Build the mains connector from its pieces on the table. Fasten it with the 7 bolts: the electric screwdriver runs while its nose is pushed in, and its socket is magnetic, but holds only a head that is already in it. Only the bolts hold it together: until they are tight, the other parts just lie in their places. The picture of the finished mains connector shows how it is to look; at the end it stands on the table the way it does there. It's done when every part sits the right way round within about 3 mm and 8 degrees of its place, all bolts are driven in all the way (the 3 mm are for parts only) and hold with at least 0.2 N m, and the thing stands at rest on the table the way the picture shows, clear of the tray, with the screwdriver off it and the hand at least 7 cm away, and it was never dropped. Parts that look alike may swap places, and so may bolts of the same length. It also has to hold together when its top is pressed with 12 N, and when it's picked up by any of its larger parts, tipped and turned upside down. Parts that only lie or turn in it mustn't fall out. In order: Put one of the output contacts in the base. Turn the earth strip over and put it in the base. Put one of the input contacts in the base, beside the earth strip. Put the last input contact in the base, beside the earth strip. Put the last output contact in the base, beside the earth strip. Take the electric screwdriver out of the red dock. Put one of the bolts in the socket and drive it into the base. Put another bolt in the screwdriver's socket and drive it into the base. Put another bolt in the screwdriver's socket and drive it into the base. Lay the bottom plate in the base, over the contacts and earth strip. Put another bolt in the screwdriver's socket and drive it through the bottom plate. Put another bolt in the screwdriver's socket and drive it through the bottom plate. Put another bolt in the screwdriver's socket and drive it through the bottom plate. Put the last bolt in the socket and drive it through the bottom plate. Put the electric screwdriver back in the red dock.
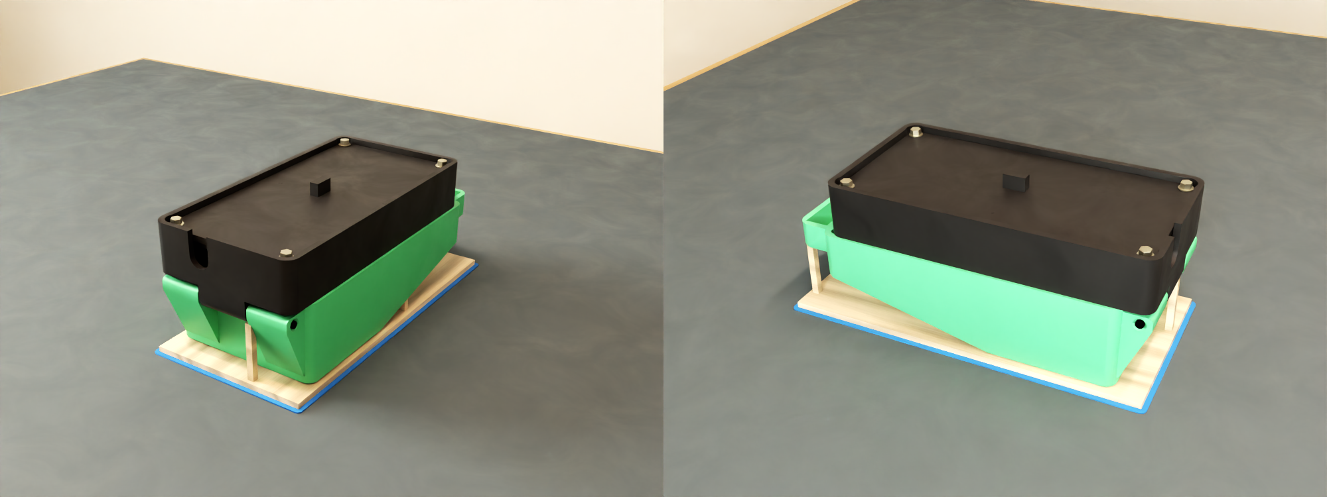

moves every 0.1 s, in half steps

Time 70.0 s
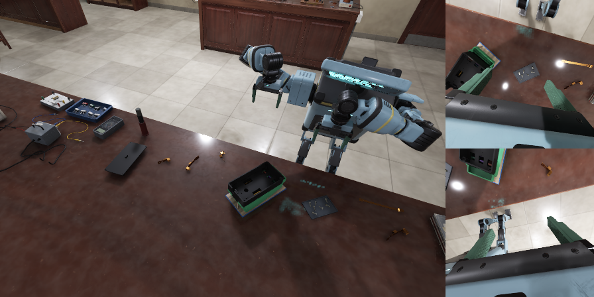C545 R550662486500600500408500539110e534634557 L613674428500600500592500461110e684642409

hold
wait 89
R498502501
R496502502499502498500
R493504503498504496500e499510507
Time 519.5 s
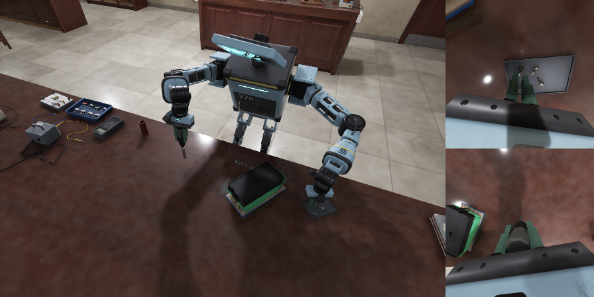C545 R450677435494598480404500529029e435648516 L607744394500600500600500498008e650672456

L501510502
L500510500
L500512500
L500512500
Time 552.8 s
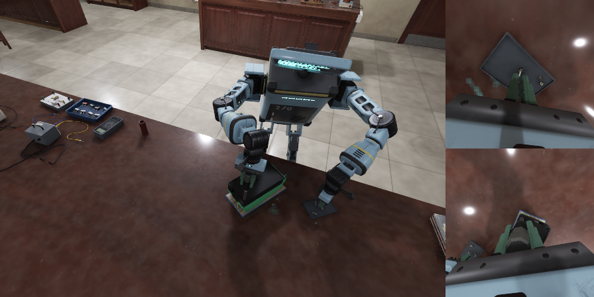C545 R522691385492598480406500535029e498656466 L618744393500600500432500427007e670654438

L499512498500494500500e502514499
R500514500 L497512499500494500500
L499512498500496500500
L499512498e504514498
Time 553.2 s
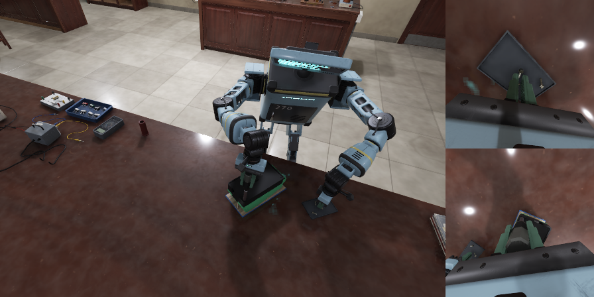C545 R522691385493598480406500535029e498656466 L618747393500600500435500424007e670657438

Re498502501 L501510497
R500514500 L504506498
L501502493
L502512499
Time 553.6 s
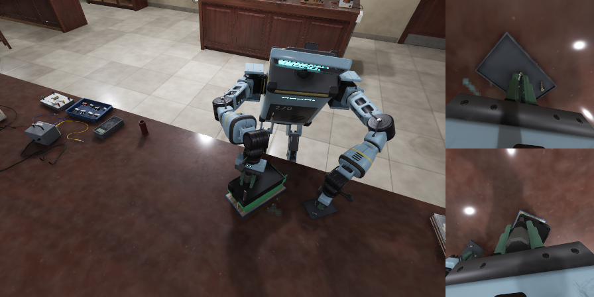C545 R522691385493598480406500535029e498655466 L618748392500600500435500424007e670659438

L501508497
L499506498
R500514500
L499502498
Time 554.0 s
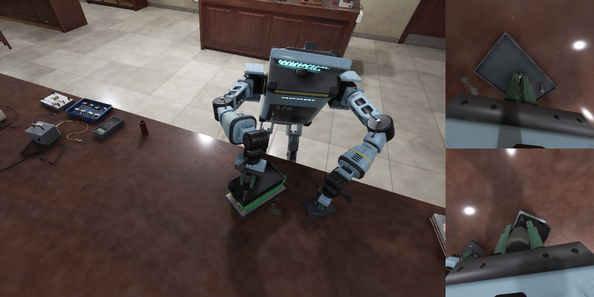C545 R522692385493598480406500535029e498655466 L618749392500600500435500424007e670659438

hold
hold
R500514500
L500500500500500500493
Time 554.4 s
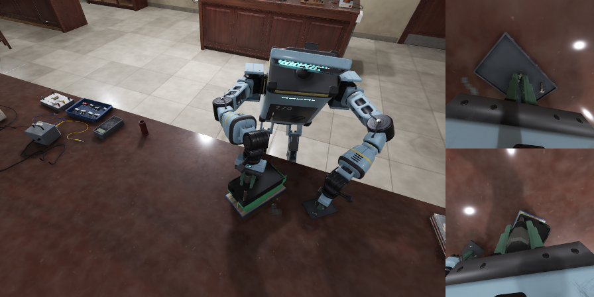C545 R522692385493598480406500535029e498655466 L618749392500600500435500424007e670660438

hold
R500514500
hold
hold
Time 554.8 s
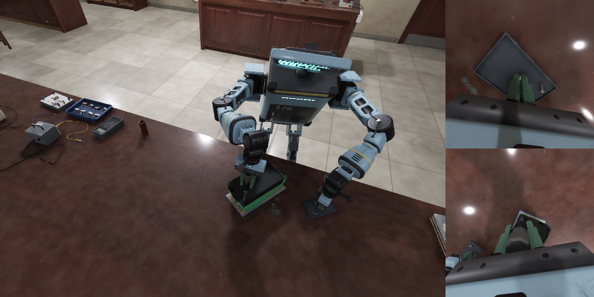C545 R522692385493598480406500535029e498656466 L618749392500600500435500424003e670659438

R500514500
hold
hold
hold
hold
R500516500
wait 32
R500514500 L499498498
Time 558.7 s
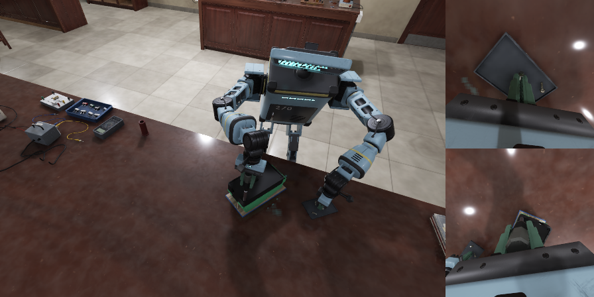C545 R522692385493598480406500535029e498656466 L619749392500600500435500424003e670659438

R502512499 L499492498
R502508499 L499478498
R500504500 L502458499501504502500
R501498502 L500450500500512506500
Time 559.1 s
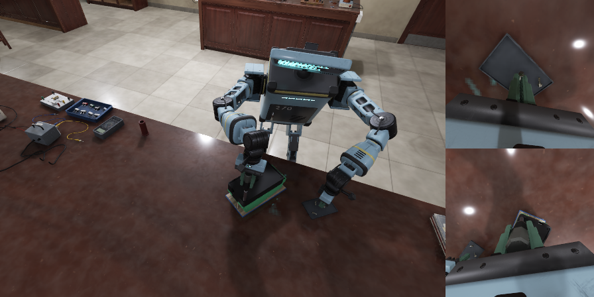C545 R522691385493598480406500535029e498655466 L619742392499600500433499426003e671656438

R503490501 L497454503500526515500
R512482504 L494466507500538522500
R529470507502498499500 L495476509498548527500
R548468512501494497500 L496482510496554532500
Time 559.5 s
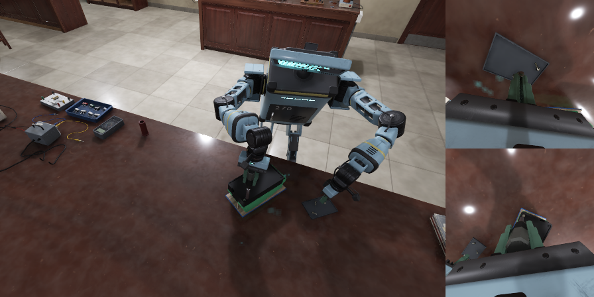C545 R524688385493598480406500535029e500653465 L617736393485599501417488445003e680655440

R558476515500492500500 L495486509492554534500
R565484516500492500500 L493488509488552533500
R569484514502492499500 L491486510484552535500
R571484514502490499500 L494484511482552536500
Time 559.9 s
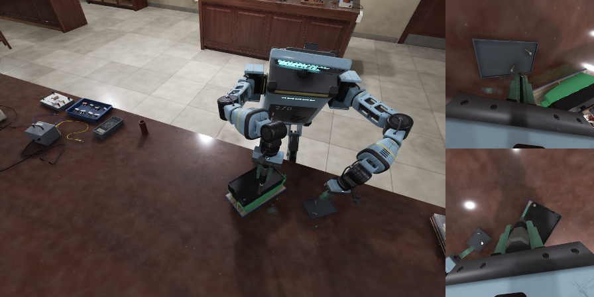C545 R540684389494598481404500528029e504651463 L616732396459591505409460489003e692661443

R576484516500490500500 L496484510480550535500
R577486518500490500500 L495484509475548534500
R574486517500490500500 L495482509473548535500
R572486517500492500500 L495482509472546536500
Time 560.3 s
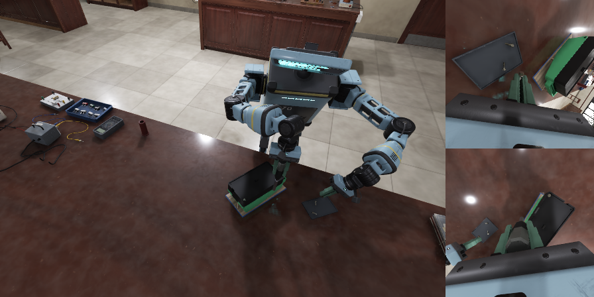C545 R556681392496598480402500521029e511649461 L615728398439579508426439529003e700669447

R572486517502492499500 L497482508468542537500
R575486518502490499500 L496480510463540537500
R579486519500490500500 L496480510463538537500
R579486517500490500500 L495480509462536538500
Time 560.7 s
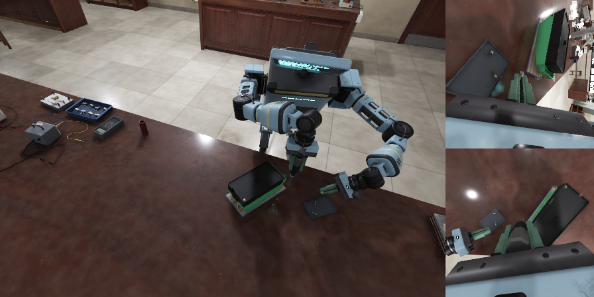C545 R573678396497598481401500514029e521647459 L614724400422561511458435563003e706678451

R573486515500490500500 L497482508459532537500
R571486514500490500500 L497480508457530537500
R571484514499492498500 L498480510455528538500
R573482515499490498500 L498480510453524539500
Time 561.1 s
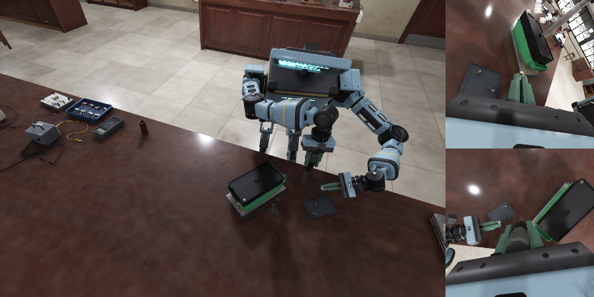C545 R589675399499598480400500507029e532645458 L613720402410541513491453588003e708688456

R574482517500490500500 L499480509451520538500
R572486517500490500500 L499480509451518538500
R565492516500492500500 L497480508453514537500e498538516
R550500511500494500500 L490482508459510532500
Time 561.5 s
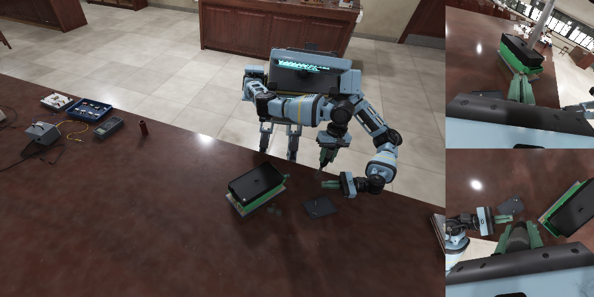C545 R604673402500598481400500500029e545642458 L613715403403519513511487599003e709697460

R536506509498496501500 L480488509471506523500
R522506506497496499500 L473494507482504514500
R508506503 L474500505492502506500
R500504500502500499500 L482502503
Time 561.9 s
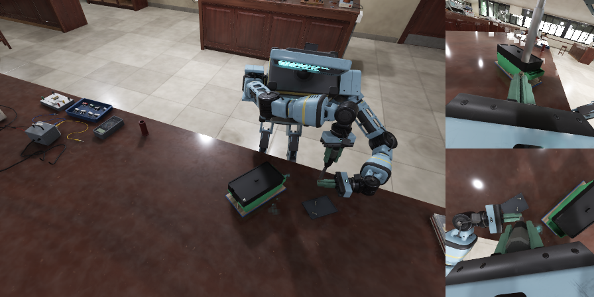C545 R608674403501598480400501498029e549643459 L608714405402512514514500599003e706702460

R500502500 L492500501
L498500501
hold
hold
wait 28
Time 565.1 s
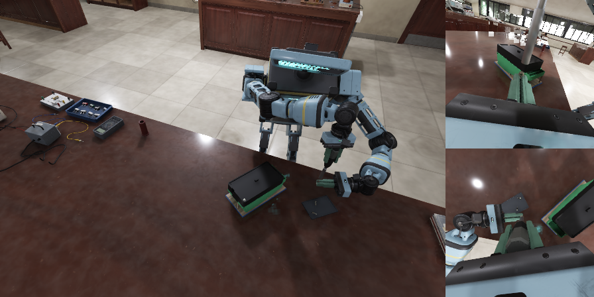C545 R608675403501598481400501498029e549643459 L607714405402512514514500599003e705702460

R500502500
R498512501
R498520501
R499520498
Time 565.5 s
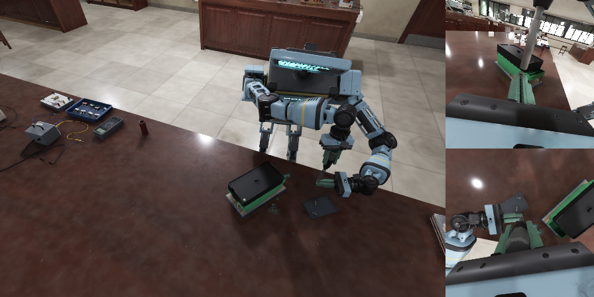C545 R608677403501598480400500498029e548645458 L607714405402512514514500599003e705702460

R500514500
R501510502
R501506502
R500506500
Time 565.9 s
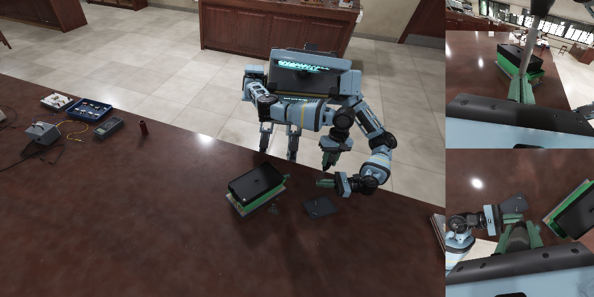C545 R608680403501598480400500498029e547646458 L607715405402512514514500599003e705702460

R500508500
R500510500
R500510500
R500510500
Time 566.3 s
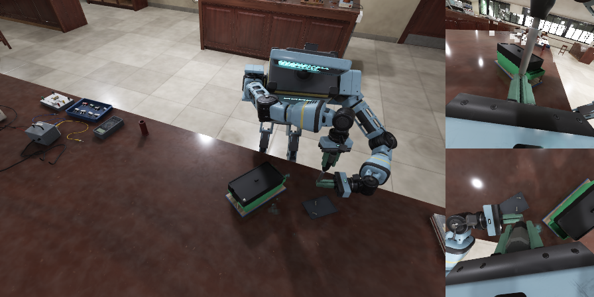C545 R608681403501598480400501498029e547647457 L607715405402512514514499599004e705702460

hold
R500506500
hold
hold
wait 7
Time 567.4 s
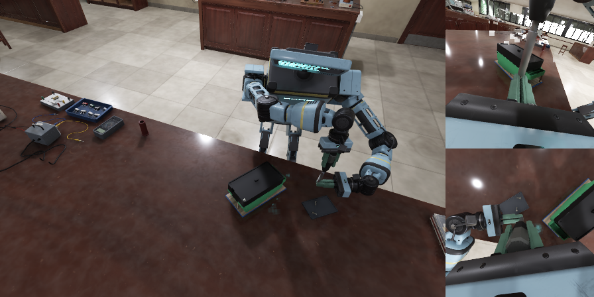C545 R608681403501598480400501498029e547647457 L607715405402513514514500599003e705702460

hold
hold
L500496500
hold
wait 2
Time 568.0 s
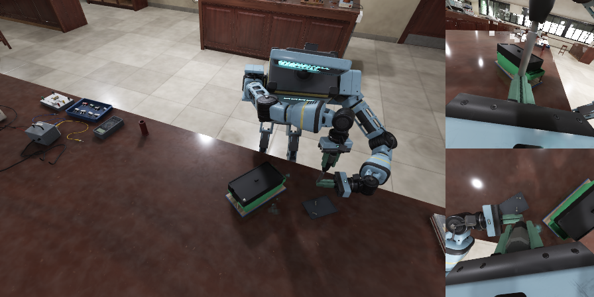C545 R608681403501598480400501498029e547647457 L607715405402512514514500599002e705702460

R500502500
R500500500 L500498500499500503514
R500500500
R502498499
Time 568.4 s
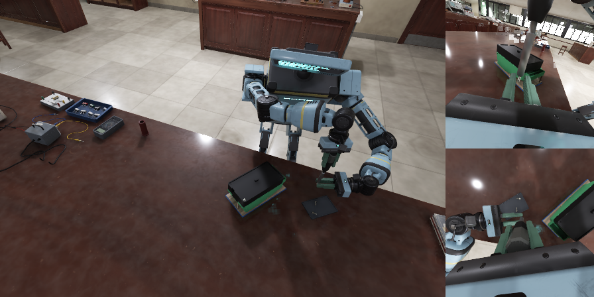C545 R608681403501598480400500498029e547647457 L607714405402511514514500599016e705702460

L500500500
hold
hold
hold
hold
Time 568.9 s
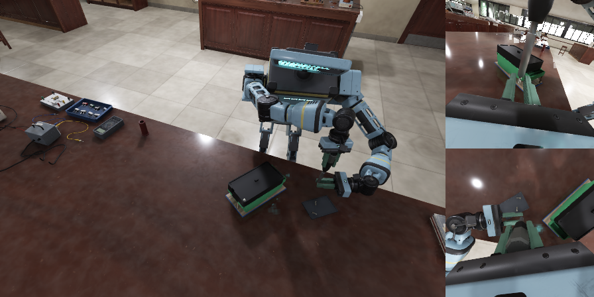C545 R608681403501598481400501498029e548647458 L607714405402511514514500599016e705702460

hold
hold
hold
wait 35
L502500499
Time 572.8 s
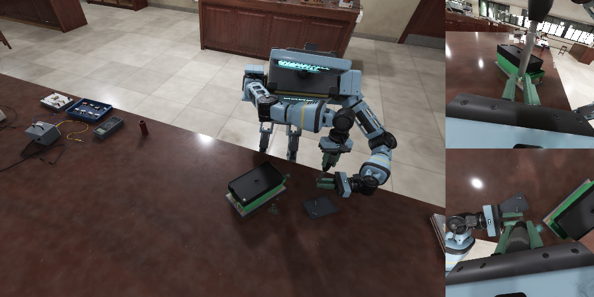C545 R608681403501598481400501498029e548647458 L607714405402511514514500599016e705703460

R498494501 L508500499
R498488501 L519498499500500500493
R499478503 L535496496499500498500
R497474503 L547496493493500494500
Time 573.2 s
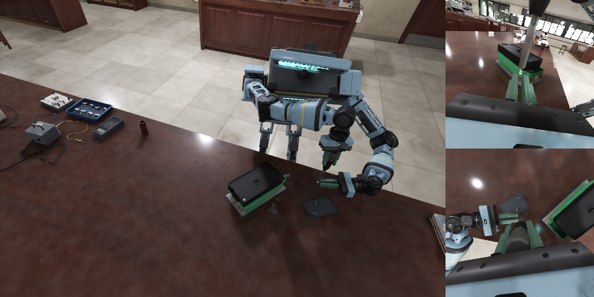C545 R608678403501598480400501498029e548646458 L613714404402513514514501599009e707702461

R483474511500496500500 L540502492481504486500
R464480524500492500500 L523512493468508476500
R440490538500488500500 L503520492459510469500
R424502547500484500500 L494524492453514465500
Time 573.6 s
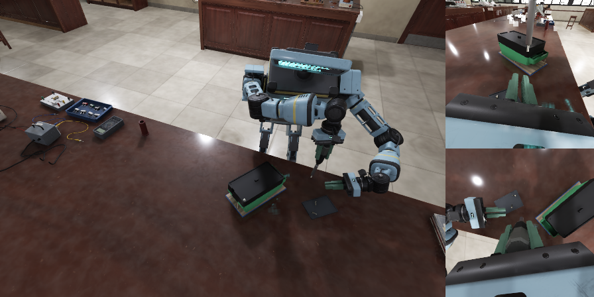C545 R601675408502598480400500493029e537644458 L617716402406530514520519596009e710697460

R420508553500482500500e389496510 L491524493451518462500
R421510555503482501500 L491524495451522462500
R419508556503482501500 L493524494454526463500
R417510555502482499500 L495526493458528461500
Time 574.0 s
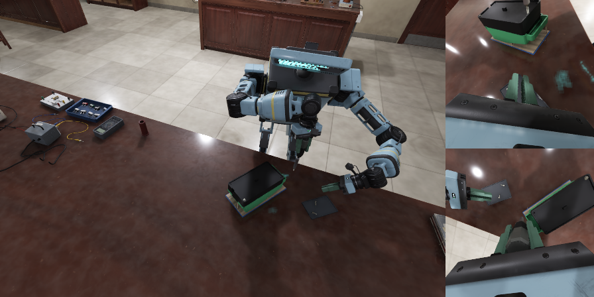C545 R581677421505598480403500478029e514646461 L615723401423562512547544576009e707690455

R414506553500482500500 L496520491460530462500
R415508555500480500500e407514541 L495522493462534462500
R416510559500480500500 L497522493466536460500e465468469
R422512557501482502500 L499520492468538459500
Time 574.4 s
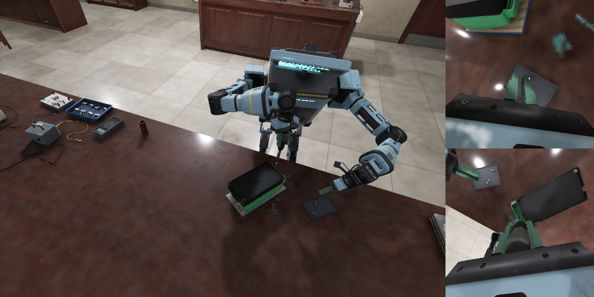C545 R563679433508598480407500464029e493649470 L614727399447584508577544547009e700684449

R441512544500486500500 L498514490470540460500
R460522530502492499500 L500524494477542460500
R479518513500496500500 L499518492479544461500
R493516503501498502500 L499518492481544460500
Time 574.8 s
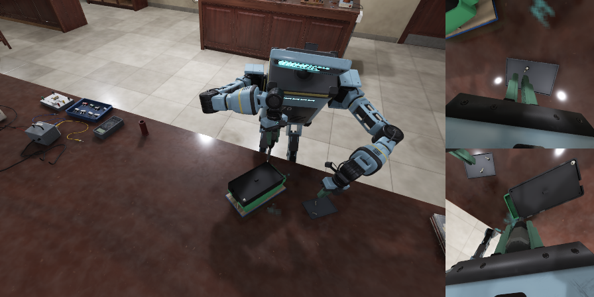C545 R555683439509598481409500459029e483653477 L614731397476597504597523511009e689677443

L500518494486542460500
L500520494490538465500
R500498500 L498530496494526474500
L499536498496514486500
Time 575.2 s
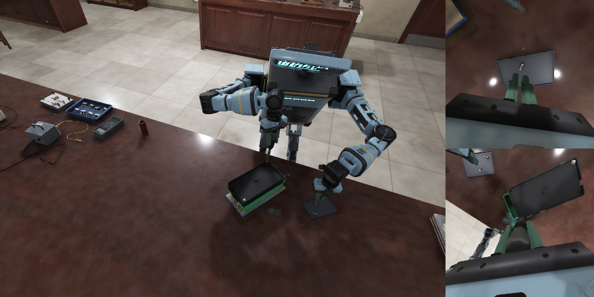C545 R555684439508598481409500459029e483653477 L614737396499600500599501486009e678675440

L500534500500506494500
L500522500
L500510500
hold
